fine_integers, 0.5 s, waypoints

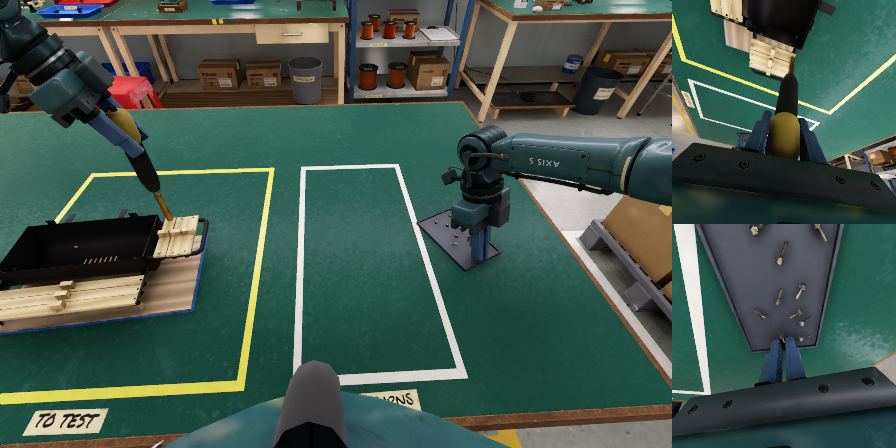R 502 -307 18, -27 -18 -95, 56 -83 -1, 7. L 579 284 235, 7 -42 -90, 99 17 0, 35. Base. Camera 110 -5 504, 70 -4 -71, -6 -100 0
50178,-30700,1776,28805,8807,-4841,680,57915,28363,23486,17895,21183,-4029,3526,0,0,0

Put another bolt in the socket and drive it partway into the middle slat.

50278,-30707,1780,28801,8808,-4855,0,57954,28362,23065,17909,21189,-4051,9,0,15,0
